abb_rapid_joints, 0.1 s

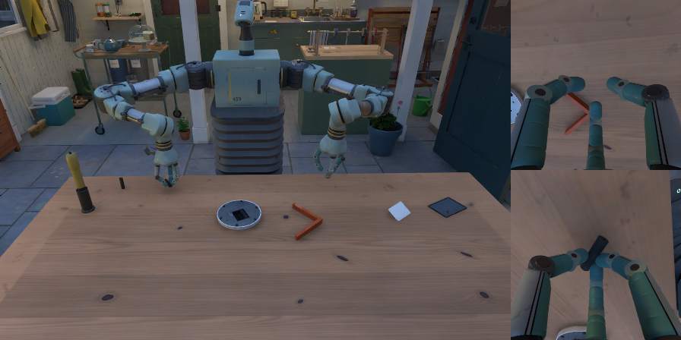R joints 78 66 -95 128 -133 96 88, 366 -306 804, 0 0 -100, -59 81 0, 8, tips 0 -20 147, 6 5 146, -6 5 146. L joints 78 54 -73 104 -131 125 121, 451 292 898, -13 -7 -99, -42 91 -1, 33, tips 0 24 147, 21 -12 147, -21 -13 147. Torso joints 311. Base. Camera 1532 41 1545, -86 -1 -51, 0 100 -1
T_ROB_R: MoveAbsJ [77.9,65.6,-95.1,127.6,-133.3,96.5,88.4], vmax, fine, tool0;
T_ROB_R: g_MoveTo 7.7;
T_ROB_R: Set_thumb [0.0,-20.0,147.1];
T_ROB_R: Set_index [6.2,4.7,146.3];
T_ROB_R: Set_middle [-6.4,4.6,146.1];
T_ROB_L: MoveAbsJ [77.9,54.1,-73.0,104.1,-130.6,125.1,121.1], vmax, fine, tool0;
T_ROB_L: g_MoveTo 32.9;
T_ROB_L: Set_thumb [0.0,24.4,146.8];
T_ROB_L: Set_index [21.0,-12.2,146.6];
T_ROB_L: Set_middle [-21.2,-12.5,146.5];
Set_torso [310.8];
Set_base [0.0,0.0,0.0];

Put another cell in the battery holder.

T_ROB_R: MoveAbsJ [80.0,64.0,-94.1,127.7,-132.0,99.2,89.0], vmax, fine, tool0;
T_ROB_R: g_MoveTo 0.2;
T_ROB_R: Set_thumb [0.0,-12.5,144.2];
T_ROB_R: Set_index [-0.4,-0.3,141.9];
T_ROB_R: Set_middle [0.2,-0.4,141.7];
T_ROB_L: MoveAbsJ [77.9,54.1,-73.0,104.1,-130.6,125.1,121.0], vmax, fine, tool0;
T_ROB_L: g_MoveTo 33.0;
T_ROB_L: Set_thumb [0.0,24.7,147.1];
T_ROB_L: Set_index [21.1,-12.3,146.5];
T_ROB_L: Set_middle [-21.3,-13.0,146.8];
